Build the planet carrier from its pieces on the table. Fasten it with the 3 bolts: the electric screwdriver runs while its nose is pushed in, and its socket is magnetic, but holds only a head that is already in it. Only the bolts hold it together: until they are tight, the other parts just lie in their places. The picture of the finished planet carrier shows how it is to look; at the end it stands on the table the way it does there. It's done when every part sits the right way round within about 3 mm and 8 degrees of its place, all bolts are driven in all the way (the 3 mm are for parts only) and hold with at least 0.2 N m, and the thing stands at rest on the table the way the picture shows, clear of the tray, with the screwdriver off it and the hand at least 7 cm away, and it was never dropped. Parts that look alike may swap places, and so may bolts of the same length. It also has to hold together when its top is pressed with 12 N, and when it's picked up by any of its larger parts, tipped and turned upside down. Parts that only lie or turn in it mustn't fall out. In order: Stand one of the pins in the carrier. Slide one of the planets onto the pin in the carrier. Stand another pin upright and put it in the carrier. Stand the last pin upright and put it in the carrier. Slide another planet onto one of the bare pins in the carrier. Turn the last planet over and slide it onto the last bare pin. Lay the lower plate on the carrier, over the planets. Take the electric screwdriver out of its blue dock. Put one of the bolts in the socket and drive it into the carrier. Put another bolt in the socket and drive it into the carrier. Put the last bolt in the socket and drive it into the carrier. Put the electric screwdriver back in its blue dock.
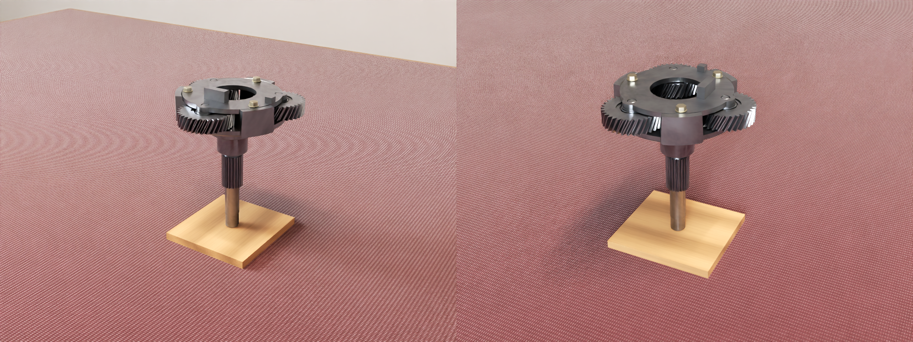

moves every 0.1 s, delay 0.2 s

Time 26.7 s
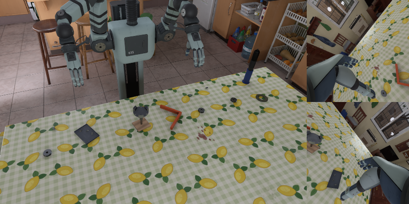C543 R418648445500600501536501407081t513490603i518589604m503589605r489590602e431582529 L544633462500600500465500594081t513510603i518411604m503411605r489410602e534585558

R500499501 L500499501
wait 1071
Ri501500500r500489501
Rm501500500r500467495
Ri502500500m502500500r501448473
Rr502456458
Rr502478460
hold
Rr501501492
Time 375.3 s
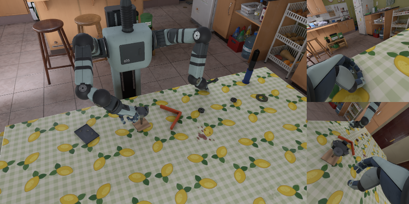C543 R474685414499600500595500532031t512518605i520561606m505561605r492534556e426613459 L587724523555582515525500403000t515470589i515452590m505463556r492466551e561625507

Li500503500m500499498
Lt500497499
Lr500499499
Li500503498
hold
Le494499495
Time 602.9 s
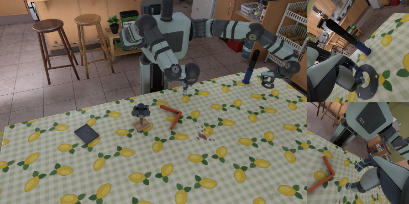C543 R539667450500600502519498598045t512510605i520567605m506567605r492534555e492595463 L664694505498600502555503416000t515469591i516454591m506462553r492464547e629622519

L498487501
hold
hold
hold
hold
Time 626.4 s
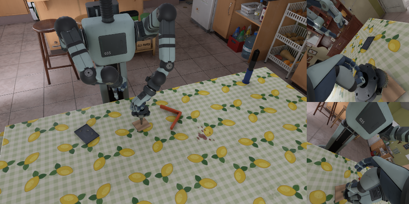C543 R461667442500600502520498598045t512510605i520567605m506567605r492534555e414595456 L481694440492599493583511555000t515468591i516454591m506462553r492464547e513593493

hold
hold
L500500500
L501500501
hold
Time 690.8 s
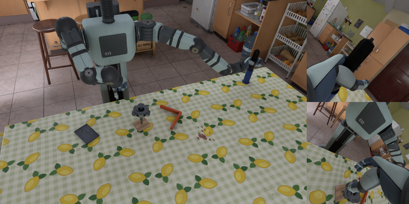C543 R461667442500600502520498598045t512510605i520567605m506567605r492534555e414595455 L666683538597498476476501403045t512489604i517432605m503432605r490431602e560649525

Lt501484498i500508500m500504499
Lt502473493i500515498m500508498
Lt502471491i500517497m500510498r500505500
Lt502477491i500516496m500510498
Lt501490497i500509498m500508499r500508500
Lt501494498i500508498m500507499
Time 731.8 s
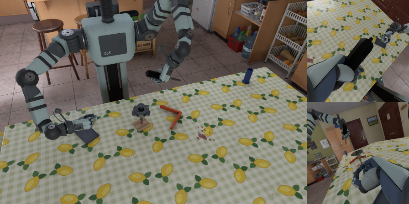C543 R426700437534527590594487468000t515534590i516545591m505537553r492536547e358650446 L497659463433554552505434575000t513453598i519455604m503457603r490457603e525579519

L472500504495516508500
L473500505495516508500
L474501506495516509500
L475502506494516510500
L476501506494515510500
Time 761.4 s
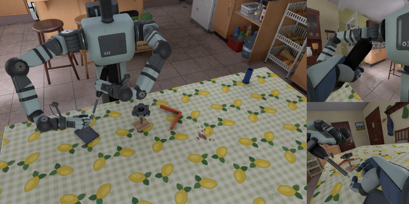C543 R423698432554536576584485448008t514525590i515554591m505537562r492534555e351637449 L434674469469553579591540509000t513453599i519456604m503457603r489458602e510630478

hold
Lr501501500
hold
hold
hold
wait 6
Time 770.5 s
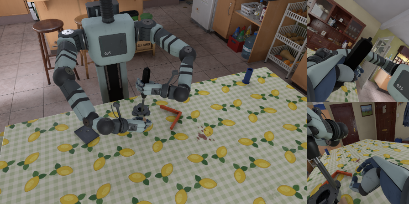C543 R492688420536547581591500459008t514525590i515554591m505537562r492534555e404642439 L485652448434505575574518565000t512451597i518457603m503458603r490459602e544648499

hold
hold
hold
hold
hold
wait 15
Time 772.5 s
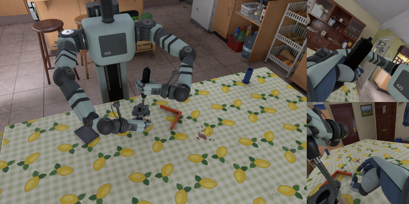C543 R492688420536547581591500459008t514525590i515554591m505537562r492534555e404642439 L485652448434505575574518565000t512451597i518457603m503458603r490459602e544648499

hold
Lr499500501
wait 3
Lt514482487r500499500
hold
hold
Lr501503499
hold
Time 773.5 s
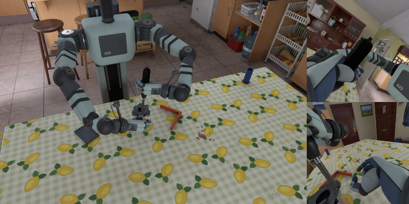C543 R492688420536547581591500459008t514525590i515554591m505537562r492534555e404642439 L485652448434505575574518565000t512451597i518457603m503458603r489457603e544648499

hold
Lr500501500
Lr500499500
hold
hold
Lr500503499
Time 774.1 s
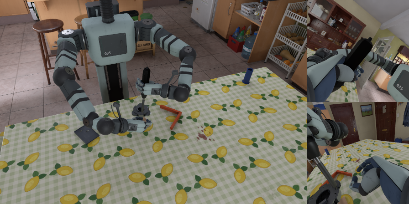C543 R492688420536547581591500459008t514525590i515554591m505537562r492534555e404642439 L485652448434505575574518565000t512451597i518457603m503458603r490458602e544648499

Lr500503499
hold
Lr500499501
Lr500498501
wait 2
Lr500502499
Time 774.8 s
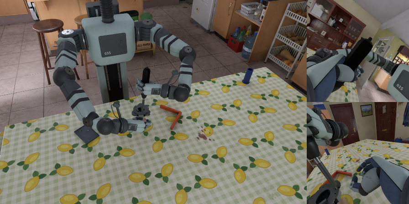C543 R492688420536547581591500459008t514525590i515554591m505537562r492534555e404642439 L485652448434505575574518565000t512451597i518457603m503458603r489457603e544648499

Lr500503499
hold
Lr500501500
Lr500498501
hold
Lr500499500
Lr500502499
Lr501503498
hold
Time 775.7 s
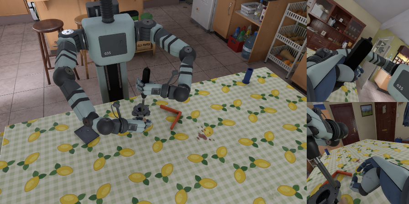C543 R492688420536547581591500459008t514525590i515554591m505537562r492534555e404642439 L485652448434505575574518565000t512451597i518457603m503458603r489457603e544648499

hold
hold
hold
hold
hold
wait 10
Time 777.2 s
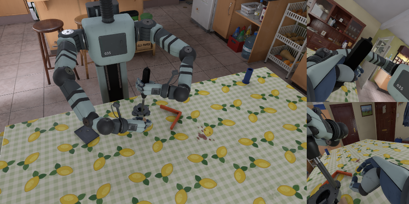C543 R492688420536547581591500459008t514525590i515554591m505537562r492534555e404642439 L485652448434505575574518565000t512451597i518457603m503458603r490459602e544648499

hold
hold
hold
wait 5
Lr499500500
hold
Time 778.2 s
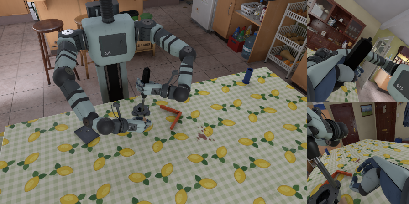C543 R492688420536547581591500459008t514525590i515554591m505537562r492534555e404642439 L485652448434505575574518565000t512451597i518457603m503458603r490459602e544648499

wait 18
Lr500500501
hold
hold
Lr500499500
Lr500498500
Lr500499500
Lr501503499
Lr501505498
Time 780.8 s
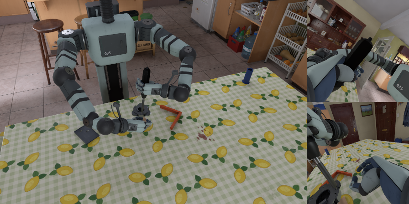C543 R492688420536547581591500459008t514525590i515554591m505537562r492534555e404642439 L485652448434505575574518565000t512451597i518457603m503458603r489456603e544648499

Lr501504499
Lr500501500
Lr500498501
Lr500497501
Lr500499500
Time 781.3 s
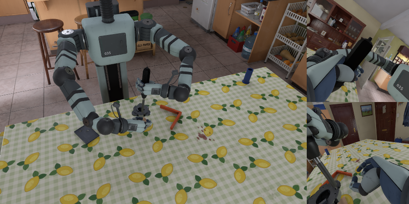C543 R492688420536547581591500459008t514525590i515554591m505537562r492534555e404642439 L485652448434505575574518565000t512451597i518457603m503458603r489459602e544648499

Lr500502499
Lr501504498
hold
Lr500502500
hold
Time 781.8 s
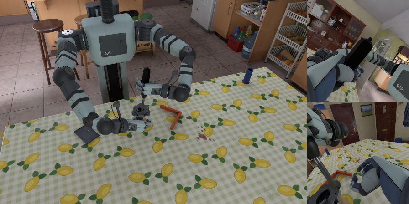C543 R492688420536547581591500459008t514525590i515554591m505537562r492534555e404642439 L485652448434505575574518565000t512451597i518457603m503458603r490460602e544648499

hold
Lr500497501
hold
hold
Li499516492r500503498
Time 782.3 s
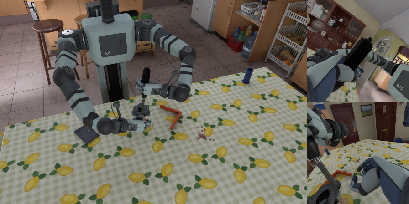C543 R492688420536547581591500459008t514525590i515554591m505537562r492534555e404642439 L485652448434505575574518565000t512451597i518457603m503458603r489457603e544648499

Lr501505497
hold
Li499517491r500501500
Lr500499501
L497499503
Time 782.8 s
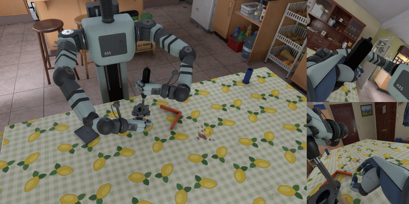C543 R492688420536547581591500459008t514525590i515554591m505537562r492534555e404642439 L485652448434505575574518565000t512451597i518457604m503458603r490460601e544648499

L496500505r500501500
L496501505
L496502504
L496501503
L497500502r500499500
hold
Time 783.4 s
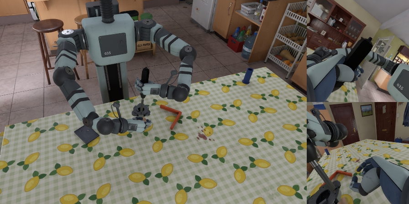C543 R492688420536547581591500459008t514525590i515554591m505537562r492534555e404642439 L483653449434505575574518565000t512451597i518457604m503458603r489459602e544647499

L499500502r500501500
Lr500502499
L499500502r500503499
Lr500501500
L499500502
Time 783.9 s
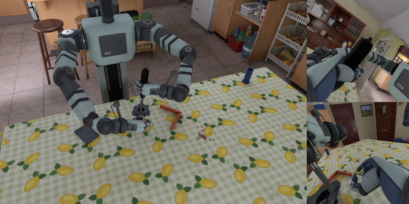C543 R492688420536547581591500459008t514525590i515554591m505537562r492534555e404642439 L483654449434505575574518565000t512451597i518457603m503458603r489459602e544648499

Lr500498501
hold
L499499501
L499500501t514483487r500502499
Lr501503499
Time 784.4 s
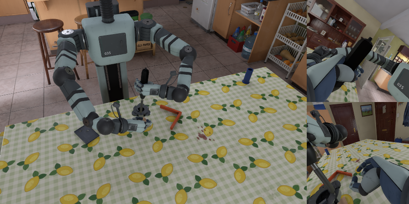C543 R492688420536547581591500459008t514525590i515554591m505537562r492534555e404642439 L483654449434505575574518565000t512451597i518457603m503458603r489457603e544648499

hold
Lr500501500
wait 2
Lr500499500
hold
Lt513483488
Lr501503499
Lr501504498
hold
Lr500501499
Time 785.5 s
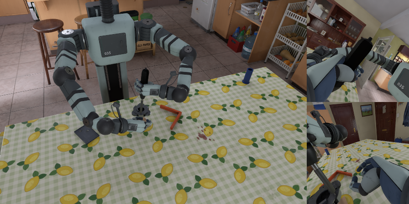C543 R492688420536547581591500459008t514525590i515554591m505537562r492534555e404642439 L483654449434506575574518565000t512451597i518457603m503458603r490459602e544648499

hold
hold
hold
hold
hold
hold
hold
hold
hold
hold
hold
hold
hold
hold
Lt514482487
hold
Lr500500501
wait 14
Lt514483488
hold
hold
hold
hold
hold
hold
hold
hold
Lr500501499
hold
L500498502
Lr500502499
L501499502
hold
L500499502r501500500
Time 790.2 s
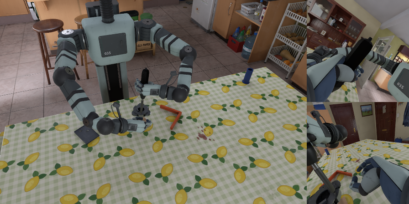C543 R492688420536547581591500459008t514525590i515554591m505537562r492534555e404642439 L483654449434505575574518565000t512451597i518457603m503458603r489459602e545648500

L500498503
L500499503
Lr500501500
L500499503
Lr500502499
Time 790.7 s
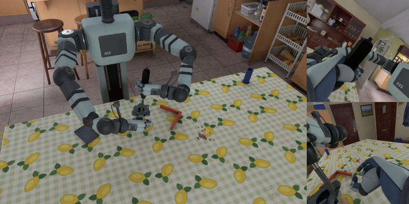C543 R492688420536547581591500459008t514525590i515554591m505537562r492534555e404642439 L484654450434505575574518565000t512451597i518457603m503458603r490459602e545648500

L499499502500500499500
L497499498502500498500
L494498495504500496500t514482487r500501500
L492498493505500495500
L491498493505500495500
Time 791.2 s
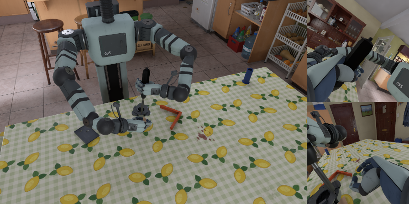C543 R492688420536547581591500459008t514525590i515554591m505537562r492534555e404642439 L484654449434505575574515565000t512451597i518457603m503458603r490460601e544647499

L492499493506500495500
L493499493505500496500r500501500
L493499493505500496500r500500501
L493499493505500496500
L494499497503500497500r500499500
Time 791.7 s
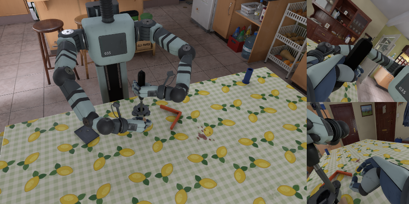C543 R492688420536547581591500459008t514525590i515554591m505537562r492534555e404642439 L480654445434503575575503566000t512451597i518457603m503458603r489460602e541644496

Lr500498500
L500499501r500499500
L500498501r500503499
Lr501505498
Lr500503499
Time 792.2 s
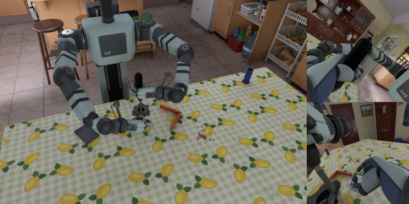C543 R492688420536547581591500459008t514525590i515554591m505537562r492534555e404642439 L479653443434502575575498566000t512451597i518457603m503458603r489457603e540643495

Lr500499500
hold
Le503500503
Lr500502499
Lr501503499
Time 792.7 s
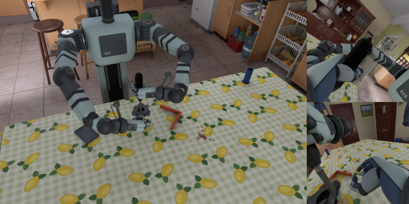C543 R492688420536547581591500459008t514525590i515554591m505537562r492534555e404642439 L478653443434502575575498566000t512451597i518457603m503458603r489458602e541643495

hold
Lr500501500
hold
hold
Lr500499500
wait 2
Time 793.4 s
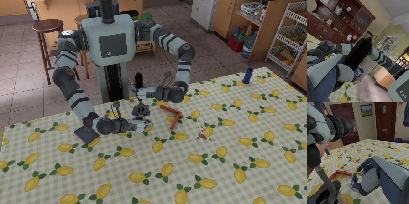C543 R492688420536547581591500459008t514525590i515554591m505537562r492534555e404642439 L479653443434502575575498566000t512451597i518457603m503458603r489459602e542643496

Lr501502499
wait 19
Lr499500500
hold
hold
hold
hold
hold
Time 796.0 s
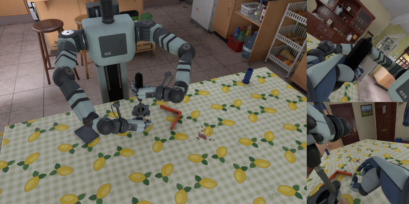C543 R492688420536547581591500459008t514525590i515554591m505537562r492534555e404642439 L479653443434502575575498566000t512451597i518457603m503458603r489459602e542643496

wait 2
L499498502r500500501
L500497503499500500500
L501496504498500501500
L504496507496500503500r500499500
L506497509493500505500
L507498510492500505500
L507499510493500505500r501502499
L505499508495500504500r501504499
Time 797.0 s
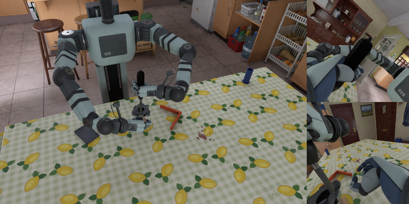C543 R492688420536547581591500459008t514525590i515554591m505537562r492534555e404642439 L481652446434503575575507566000t512451597i518457603m503458603r489457603e544645498

L503500506496500503500
Lr500502499
Lr500498500
Lr500498501
Lr500500501
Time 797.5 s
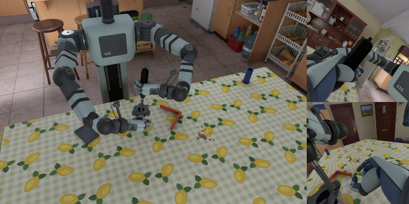C543 R492688420536547581591500459008t514525590i515554591m505537562r492534555e404642439 L483653448434505575574516565000t512451597i518457603m503458603r489460602e546647500

Lr500503499
Lr500503499
Lr500499500
hold
hold
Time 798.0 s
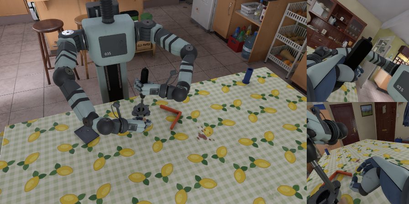C543 R492688420536547581591500459008t514525590i515554591m505537562r492534555e404642439 L483653448434505575574515565000t512451597i518457603m503458603r489459602e546647500

Lr501503499
Lr501504498
hold
Lr500501499
hold
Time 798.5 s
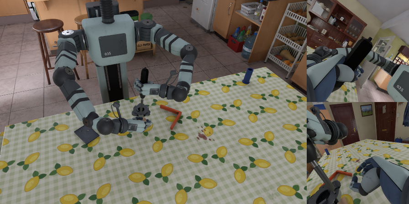C543 R492688420536547581591500459008t514525590i515554591m505537562r492534555e404642439 L483653448434505575574515565000t512451597i518457603m503458603r490460601e546647500

hold
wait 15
Lr500500501
hold
hold
Lr500499500
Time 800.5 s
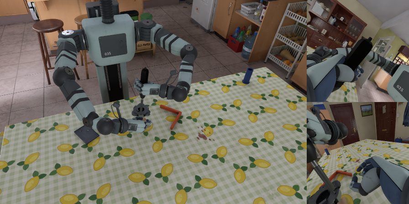C543 R492688420536547581591500459008t514525590i515554591m505537562r492534555e404642439 L483653448434505575574515565000t512451597i518457603m503458603r489458603e546647500

hold
Lr500501500
Lr500503499
hold
Lr500499500
hold
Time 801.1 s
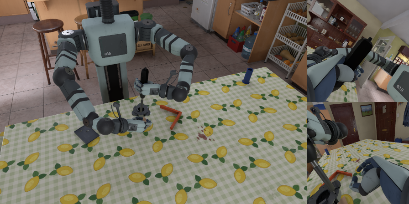C543 R492688420536547581591500459008t514525590i515554591m505537562r492534555e404642439 L483653448434505575574515565000t512451597i518457603m503458603r489459602e546647500

hold
Lr501503499
Lr501504498
hold
Lr500501500
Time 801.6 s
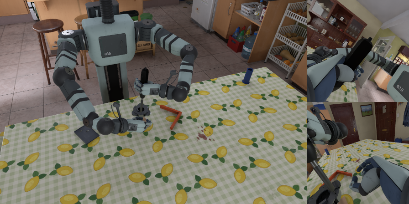C543 R492688420536547581591500459008t514525590i515554591m505537562r492534555e404642439 L483653448434505575574515565000t512451597i518457603m503458603r490459602e546647500

hold
hold
Lr500499500
hold
hold
Lr500503499
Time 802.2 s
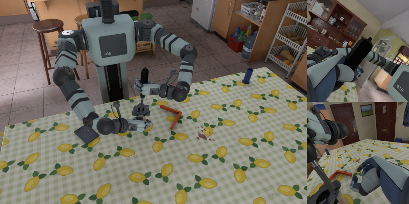C543 R492688420536547581591500459008t514525590i515554591m505537562r492534555e404642439 L483653448434505575574515565000t512451597i518457603m503458603r489458602e546647500

hold
Lr500502499
Lr500499501
Lr500498501
hold
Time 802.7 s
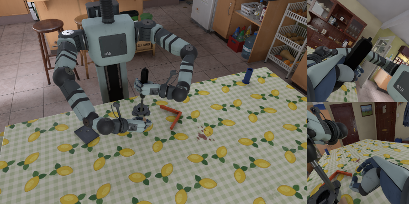C543 R492688420536547581591500459008t514525590i515554591m505537562r492534555e404642439 L483653448434505575574515565000t512451597i518457603m503458603r489458602e546647500

Lr500501500
Lr500502499
hold
Lr500500499
hold
Lr500501500
Lr501502500
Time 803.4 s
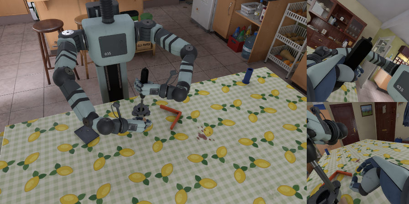C543 R492688420536547581591500459008t514525590i515554591m505537562r492534555e404642439 L483653448434505575574515565000t512451597i518457603m503458603r489458602e546647500

hold
Lr501500500
hold
Lr500501499
Lr500503499
hold
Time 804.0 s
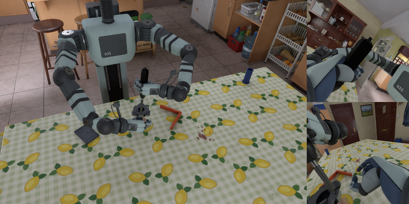C543 R492688420536547581591500459008t514525590i515554591m505537562r492534555e404642439 L483653448434505575574515565000t512451597i518457603m503458603r490458602e546647500

Lr500501500
Lr500499501
Lr500498501
hold
Lr500501499
Lr500503499
